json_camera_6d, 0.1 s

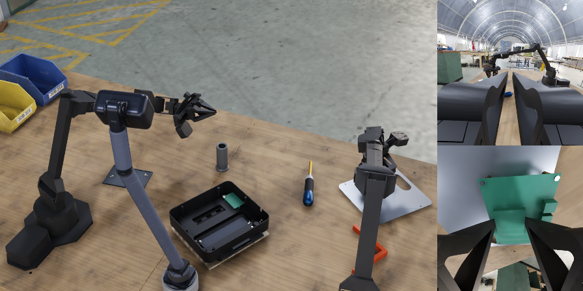R 523 101 1815, 26 68 69, -41 -56 71, 39. L -19 -104 1757, 90 16 -41, -43 57 -70, 6. Camera 1282, -2 -78 -63
{"right": {"position": [0.523, 0.101, 1.815], "rotation": [-0.873, 0.468, -0.138, -0.415, -0.564, 0.714], "gripper": 0.039}, "left": {"position": [-0.019, -0.104, 1.757], "rotation": [-0.121, -0.806, -0.580, -0.425, 0.570, -0.703], "gripper": 0.006}}

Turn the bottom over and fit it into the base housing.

{"right": {"position": [0.521, 0.105, 1.810], "rotation": [-0.873, 0.467, -0.138, -0.414, -0.563, 0.715], "gripper": 0.029}, "left": {"position": [-0.019, -0.104, 1.757], "rotation": [-0.121, -0.806, -0.580, -0.425, 0.570, -0.703], "gripper": 0.006}}
